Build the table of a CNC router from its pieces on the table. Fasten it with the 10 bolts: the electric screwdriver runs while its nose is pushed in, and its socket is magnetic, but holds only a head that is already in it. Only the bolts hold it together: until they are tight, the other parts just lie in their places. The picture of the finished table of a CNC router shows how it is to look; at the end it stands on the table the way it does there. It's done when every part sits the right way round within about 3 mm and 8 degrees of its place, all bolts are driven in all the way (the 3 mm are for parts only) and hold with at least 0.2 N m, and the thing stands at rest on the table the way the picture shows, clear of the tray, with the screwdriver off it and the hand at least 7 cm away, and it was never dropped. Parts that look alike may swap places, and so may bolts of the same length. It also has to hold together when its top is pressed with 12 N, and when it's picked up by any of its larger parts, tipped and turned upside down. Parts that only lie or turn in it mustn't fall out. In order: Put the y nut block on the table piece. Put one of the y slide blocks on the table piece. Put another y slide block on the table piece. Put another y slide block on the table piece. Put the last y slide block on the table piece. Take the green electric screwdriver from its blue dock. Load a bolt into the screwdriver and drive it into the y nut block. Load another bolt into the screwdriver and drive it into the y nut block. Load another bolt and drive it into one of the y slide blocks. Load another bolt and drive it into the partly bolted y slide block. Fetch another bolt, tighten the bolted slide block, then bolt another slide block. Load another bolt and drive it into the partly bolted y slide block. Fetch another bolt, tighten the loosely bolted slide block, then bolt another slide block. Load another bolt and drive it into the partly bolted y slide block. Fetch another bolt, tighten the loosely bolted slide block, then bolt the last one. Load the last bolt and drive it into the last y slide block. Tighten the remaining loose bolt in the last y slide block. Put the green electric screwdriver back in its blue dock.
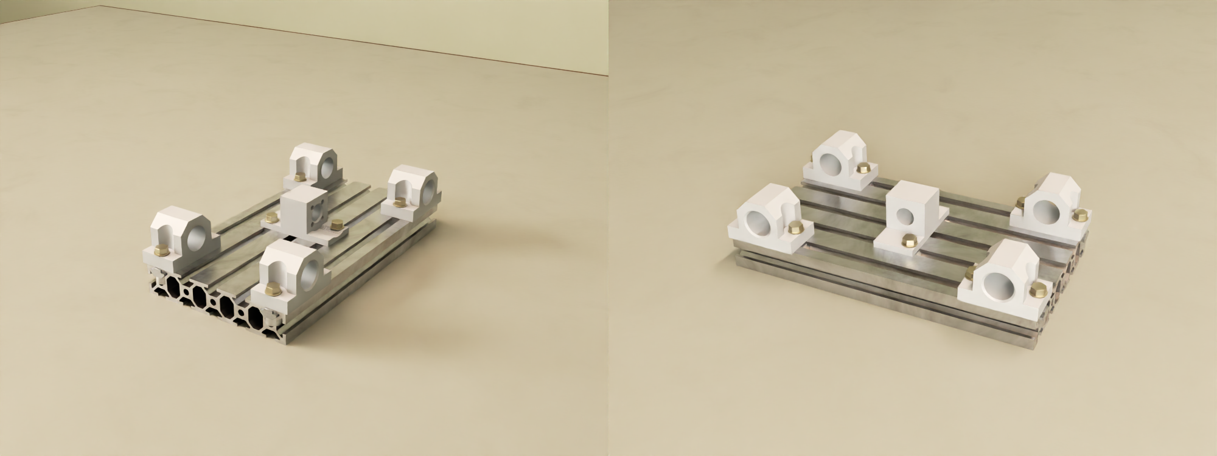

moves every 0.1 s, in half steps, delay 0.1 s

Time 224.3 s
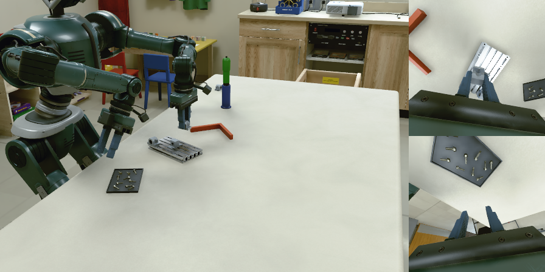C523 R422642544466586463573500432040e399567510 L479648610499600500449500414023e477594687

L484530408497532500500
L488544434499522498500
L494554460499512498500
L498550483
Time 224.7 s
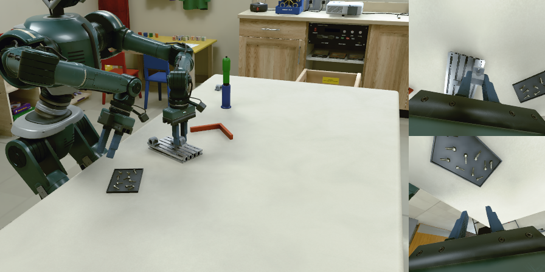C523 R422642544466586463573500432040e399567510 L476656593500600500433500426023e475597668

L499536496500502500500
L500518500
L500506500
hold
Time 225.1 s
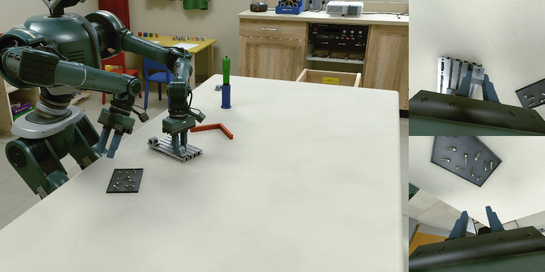C523 R422642544466586463573500432040e399567510 L476662591500600500432500427023e474601666

hold
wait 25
L501504502499500498500e503496503
L501510502499502498500
L500510500
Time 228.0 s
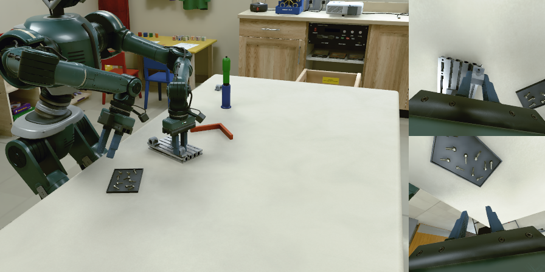C523 R422642544466586463573500432040e399567510 L476663592500600499432500427023e474601666

L500506500
hold
hold
hold
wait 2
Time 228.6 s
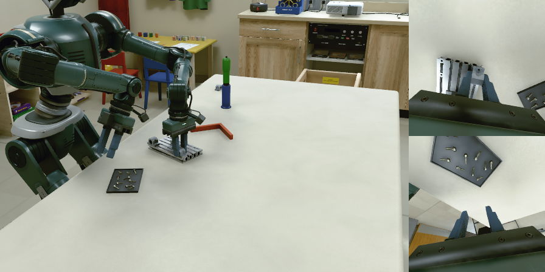C523 R422642544466586463573500432040e399567510 L476664592500600499431500427023e474601666

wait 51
L500502500500500500514
hold
hold
hold
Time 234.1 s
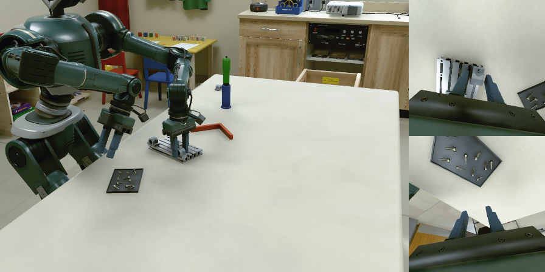C523 R422642544466586463573500432040e399567510 L476664592500600499431500427037e474601666

L500496500
L500476500
L500454500
L500438503500498500500
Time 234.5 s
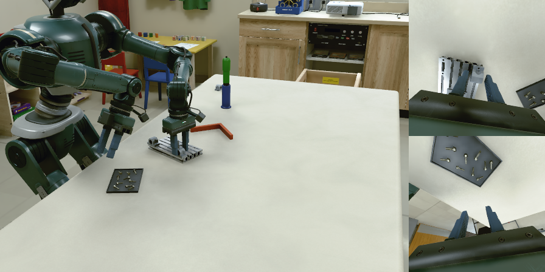C523 R422642544465586463573500432040e399567510 L476661592501600499431500427037e474600666

L501432510500494500503
L500446534500484500500
L500470561500472500500
L502488575500466500500
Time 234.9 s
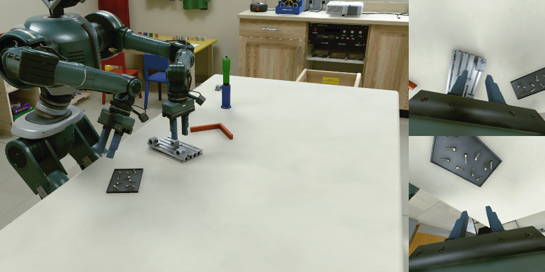C523 R422642544466586463573500432040e399567510 L476649597501600499438500422040e476595670

L502498581501464502500e506498577
L502504581501462502500
L502504581501462502500
L502504581501462502500
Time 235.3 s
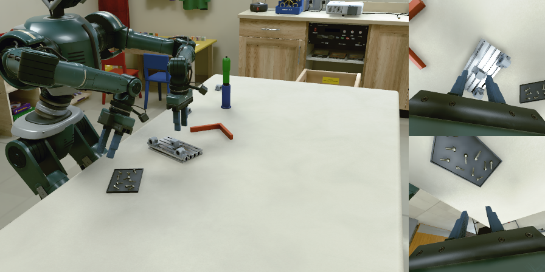C523 R422642544466586463573500432040e399567510 L476648614501600499462500408040e477595687

L500504582501462502500
L502502581500462500500
L502502581500462500500
L502502581501462502500
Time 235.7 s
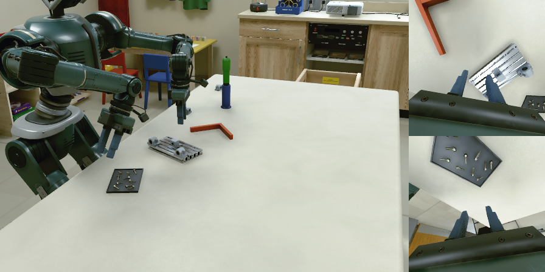C523 R422642544466586463573500432040e399567510 L476649631501600499490499401040e474595705

L503502580501462502500
L502504578501462502500
L502504578500462500500
L503502580500462500500
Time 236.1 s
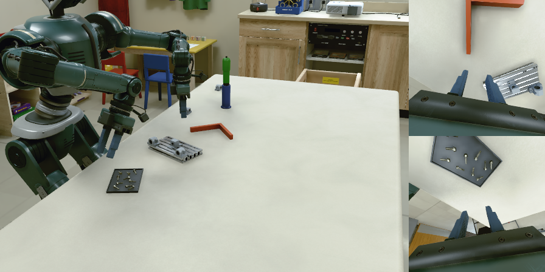C523 R422642544465586463573500432040e399567510 L476649648501600500518500402040e467594721

L503502580500462500500
L503502580501462502500
L502502581501462502500
L502502581500462500500
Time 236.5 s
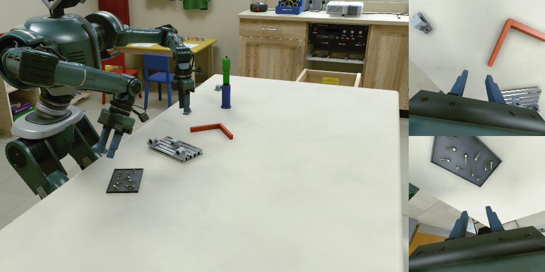C523 R422642544465586463573500432040e399567510 L477650666500600500546500411040e456590736

L502504581500462500500
L503504582500462500500
L502504581501462502500
L503502580501462502500
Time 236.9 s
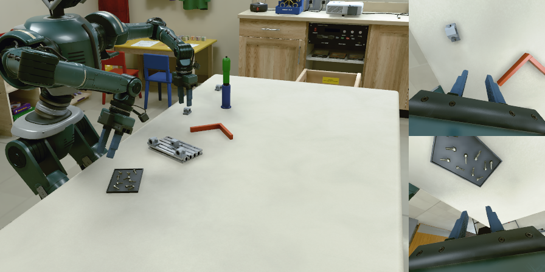C523 R422642544465586463573500432040e399567510 L477651683501600500569500428040e443584748

L503502580500462500500
L503504580500462500500
L500510577500464500500
L503528564502470499500
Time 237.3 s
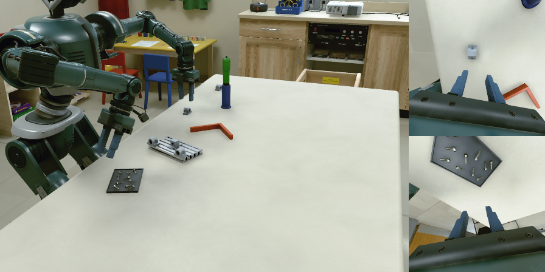C523 R422642544466586463573500432040e399567510 L478651700500600500587500451040e431578755

L502544548503478500500
L501544526501488502500
L499534508
L500520500
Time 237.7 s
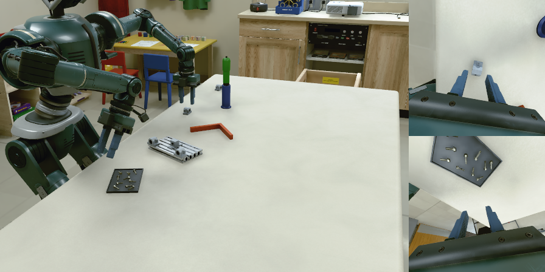C523 R422642544466586463573500432040e399567510 L478660709500600501593500463040e427575756

hold
L500500500
hold
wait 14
L500504500
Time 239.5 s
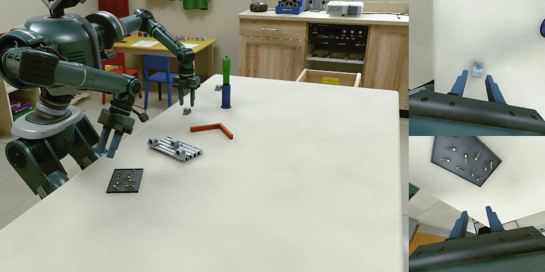C523 R422642544466586463573500432040e399567510 L478661709500600501593500463040e427576756

L500514500
L500524500
L500530500
L500528500
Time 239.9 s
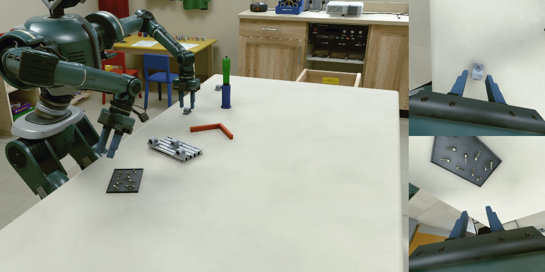C523 R422642544466586463573500432040e399567510 L478665709500600501593501463040e428577756

L501524502
L500516500
L500508500
hold
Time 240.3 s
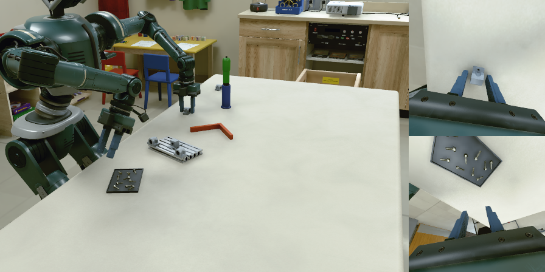C523 R422642544466586463573500432040e399567510 L478669709500600501593500463040e430578755

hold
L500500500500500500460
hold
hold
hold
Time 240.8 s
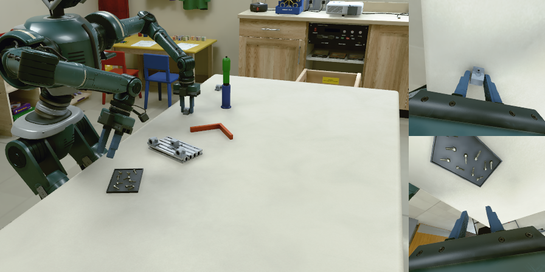C523 R422642544466586463573500432040e399567510 L478669709500600501593500463026e430578755

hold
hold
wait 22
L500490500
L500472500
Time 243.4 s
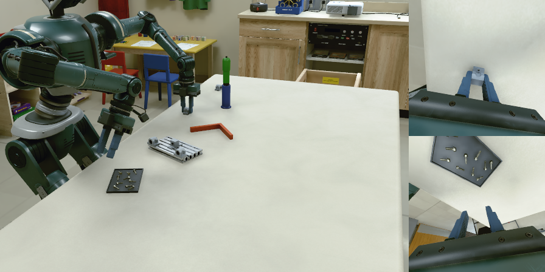C523 R422642544466586463573500432040e399567510 L478669709500600501593501463023e430578755

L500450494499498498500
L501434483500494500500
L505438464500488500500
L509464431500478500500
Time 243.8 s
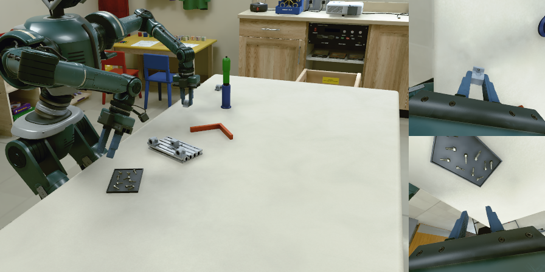C523 R422642544466586463573500432040e399567510 L478658707500600501594500466024e428576756

L511484409500470500500
L511494400500466500500e573538463
L510496399498466501500
L510496396498468501500
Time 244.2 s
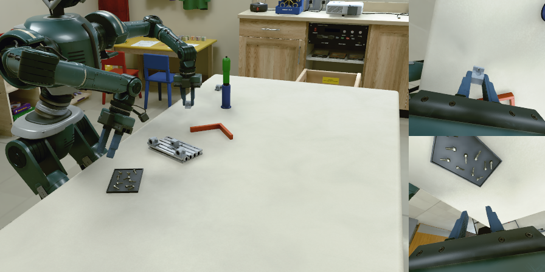C523 R422642544465586463573500432040e399567510 L481654687500600501599500488023e439582751

L510498396500468500500e577534436
L511496397499466498500
L510496399499466498500
L510498399500466500500
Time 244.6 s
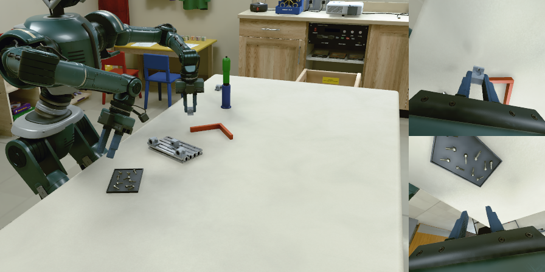C523 R422642544465586463573500432040e399566510 L483653665500600500599500512023e455590738

L511498397500466500500
L510496399497466500500
L508494400497466500500e543514409
L510496399500466500500
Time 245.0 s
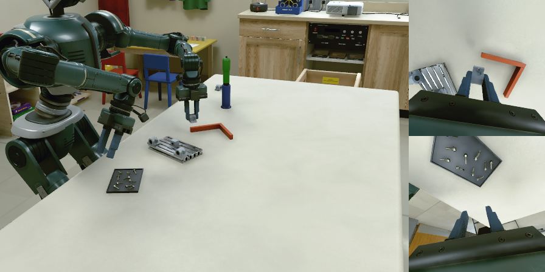C523 R422642544466586463573500432040e399566510 L486653646500600500594500534023e467596719

L510498399500466500500
L510496399499468498500
L511498400499468498500
L511506403499468498500
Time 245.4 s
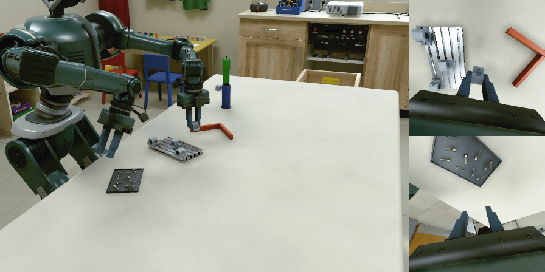C523 R422642544466586463573500432040e399567510 L489652621500600500581500559023e475598698

L508518418499472498500
L505538445499482498500
L503548470499492498500
L502542490
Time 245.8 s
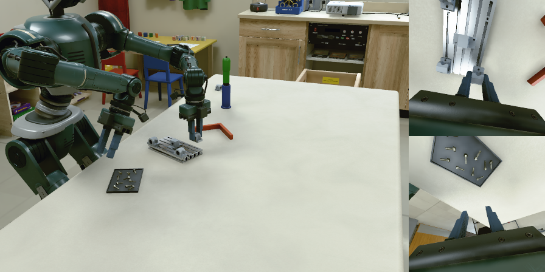C523 R422642544466586463573500432040e399567510 L490658606500600500569500572023e475602681

L502526499498498501500e499504498
hold
L501502502500500500500
hold
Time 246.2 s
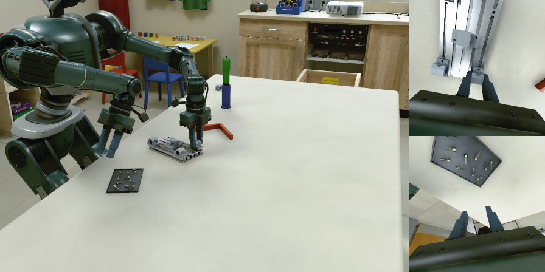C523 R422642544466586463573500432040e399567510 L491662605500600500568500573023e475603679

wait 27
L500502500
L500506500498500501500
L500508500
L501506502
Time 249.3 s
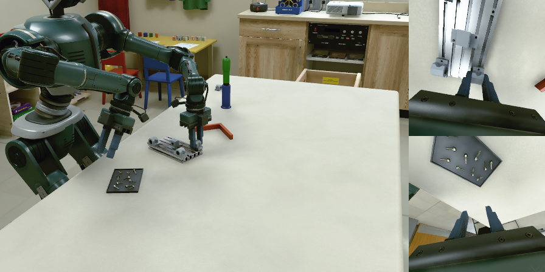C523 R422642544466586463573500432040e399567510 L491663605500600500569501573023e475604679

hold
hold
L500502500
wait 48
L500502500500500500514
hold
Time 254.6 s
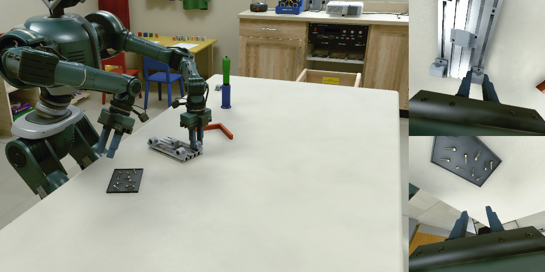C523 R422642544466586463573500432040e399567510 L491663605499600499569501573023e475604680

hold
hold
L500498500
L500480500
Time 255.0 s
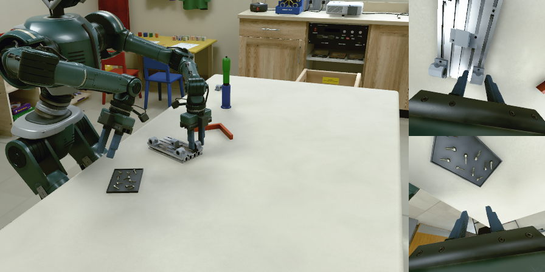C523 R422642544466586463573500432040e399567510 L491664606499600499569501573037e474604680

L501458502
L500438503
L499430508501502502503
L496442538503508500500
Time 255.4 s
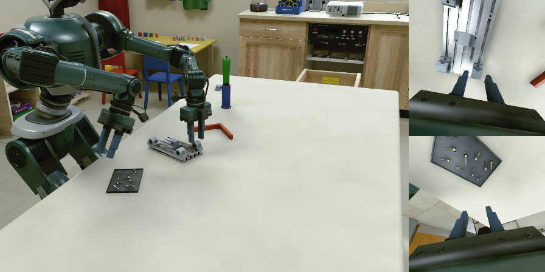C523 R422642544466586463573500432040e399567510 L491656606499600499569501573037e476601680

L492460570506514500500
L489474594506518500500
L490482604507520502500
L488488608508520501500e486480594
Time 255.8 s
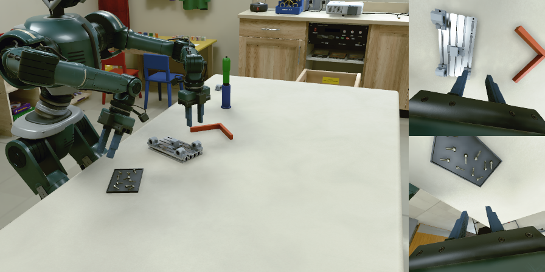C523 R422642544465586463573500432040e399567510 L489646619499600502575499566040e476597692

L488488611508522501500
L488486611507522502500
L488488611508522503500
L488488611510522502500
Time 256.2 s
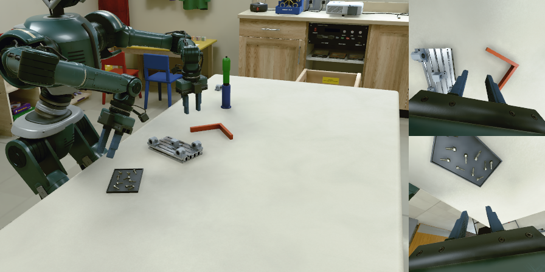C523 R422642544465586463573500432040e399567510 L486643642500600507584496553040e471593713

L490488610508520501500
L490486610508520501500
L490486610508522501500
L492488610507522502500
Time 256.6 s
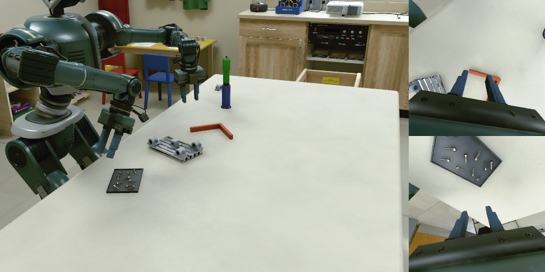C523 R422642544465586463573500432040e399567510 L483640666501599513592494539040e461588732

L495490610507522502500
L498492610508522501500
L502494612508522501500
L507498611508522501500
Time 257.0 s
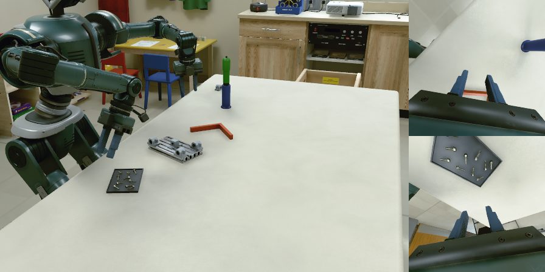C523 R422642544465586463573500432040e399567510 L482638690503598518597493523040e444582747

L512502611508524501500
L518504609508524501500
L522506608508524501500e442486521
Re501496502 L527510607510524499500
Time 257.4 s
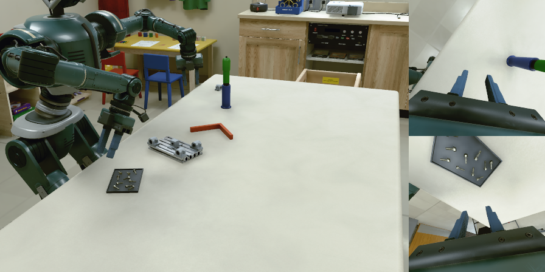C523 R422642544466586463573500432040e399567510 L484638714506597522600493505040e428576756

L531512606510524499500e464490510
L537514603508524501500
L540518601508524501500
L541518599508524501500
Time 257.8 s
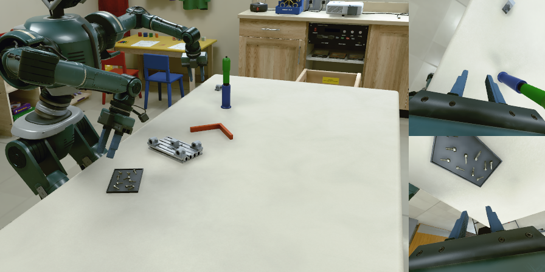C523 R422642544466586463573500432040e399566510 L489640734509596527599493489040e420573758

L544520599508524501500
L544520599510524499500
L544520599510526499500
L544522599508526501500
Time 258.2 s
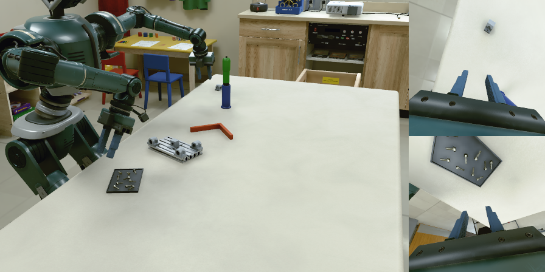C523 R422642544466586463573500432040e399566510 L499645759514594531595496469040e420573758

L544522597507524499500
L545526594507524499500
L543528589507522499500
L537538573507518499500
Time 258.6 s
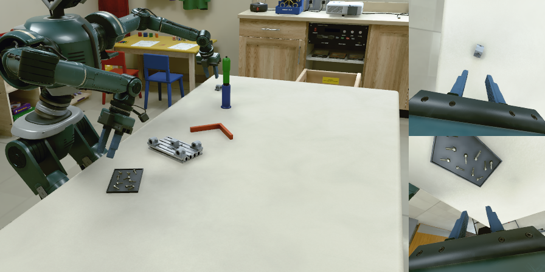C523 R422642544466586463573500432040e399566510 L508650781520592533588498452040e426576756

L529550554506512500500
L519548531
L510538515502502499500
L505522503
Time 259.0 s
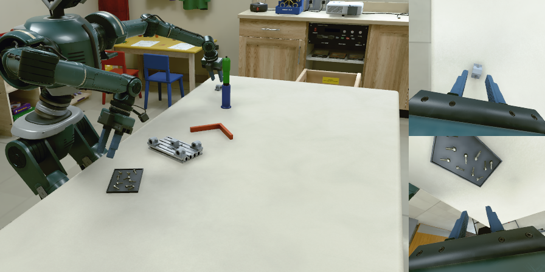C523 R422642544466586463573500432040e399566510 L514659794522591534583500444040e435582753

hold
hold
hold
hold
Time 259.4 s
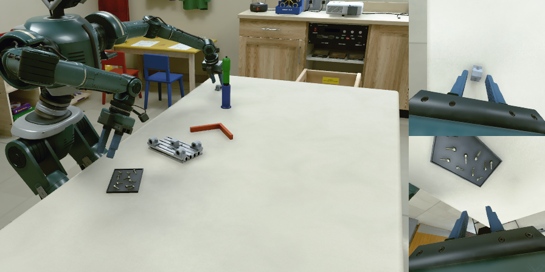C523 R422642544466586463573500432040e399566510 L514661794523591534583500444040e436583752

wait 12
L501506502
L504516505
L507524508
L506528510e524512485
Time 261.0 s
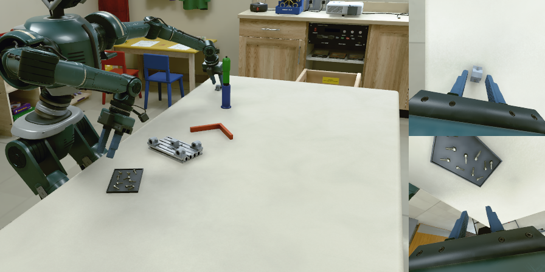C523 R422642544466586463573500432040e399566510 L515664795523591534583500444040e437584751

L505526509
L505520506
L501514504
hold
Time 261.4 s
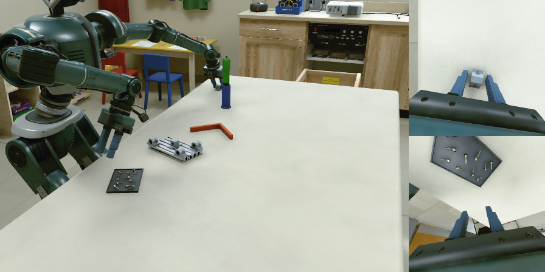C523 R422642544466586463573500432040e399566510 L516669797523591534583500444040e442587748

L501500502
L502500499500500500460
hold
hold
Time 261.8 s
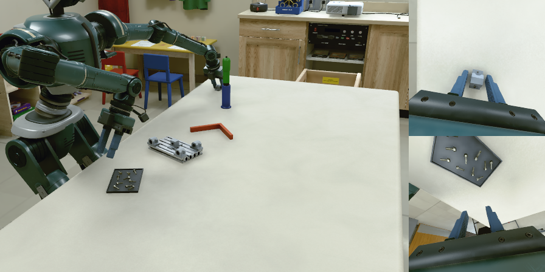C523 R422642544466586463573500432040e399566510 L516669797523591534583500444035e442587748

hold
hold
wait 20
L500496500
L500478500
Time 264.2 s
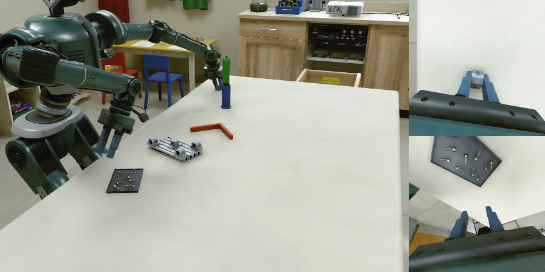C523 R422642544466586463573500432040e399566510 L516669797523591534583500444023e442587748

L500454497
L495436486500504500500
L490432467500510500500
L482454436500520500500
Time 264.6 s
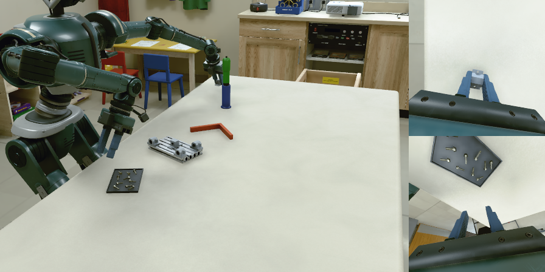C523 R422642544465586463573500432040e399566510 L516660795523591534582500443023e438583751

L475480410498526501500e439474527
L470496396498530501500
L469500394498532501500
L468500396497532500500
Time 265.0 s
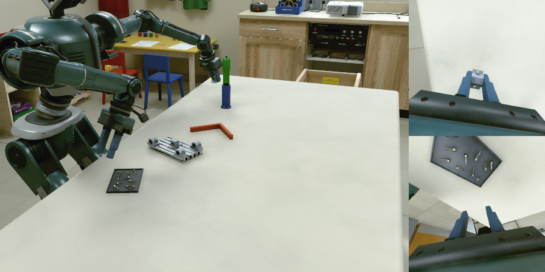C523 R422643544465586463573500432040e399567510 L511654778529591530571500429023e425576757

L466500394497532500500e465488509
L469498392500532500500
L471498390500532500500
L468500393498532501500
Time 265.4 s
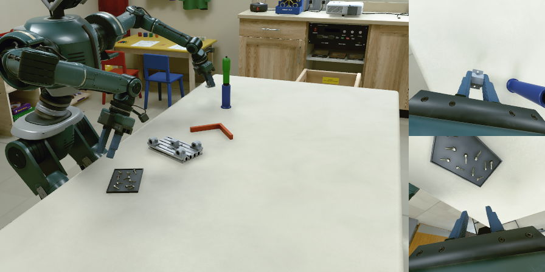C523 R422642544465586463573500432040e399567510 L504653755536591522552500415023e418573758

L469502394498532501500
L469502394498532501500
L468502393498532501500e506508500
L468500393500532500500
